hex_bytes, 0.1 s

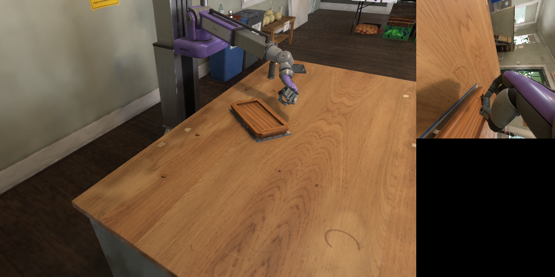R 333 616 1130, -52 75 -41, 60 -2 -80, 0, tips 18 43 102, 20 54 103, 7 33 70, -8 29 64, -17 31 57. Base. Camera 698, -1 58 82, 100 2 0

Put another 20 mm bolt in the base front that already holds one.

7848758AA8197EC821FFF800800800800800800800800800800800800800800800800800800
